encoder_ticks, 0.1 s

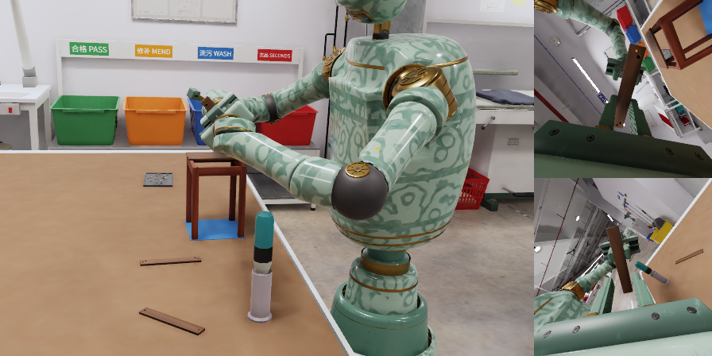R joints 49 51 -50 117 -52 45 -39, 417 -51 323, 0 100 -1, 71 -1 -70, 32. L joints 64 47 -64 113 -45 37 143, 440 10 346, 0 -100 0, 71 0 -71, 22. Torso joints 312. Base. Camera 603 1286 588, -20 -94 -28, -98 20 5
2607,2633,1476,3383,1455,2555,1606,32,2777,2579,1325,3337,1536,2466,3673,22,312,0,0,2048

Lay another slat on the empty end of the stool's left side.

2612,2625,1468,3385,1449,2545,1616,32,2777,2580,1325,3337,1536,2467,3673,16,312,0,0,2048
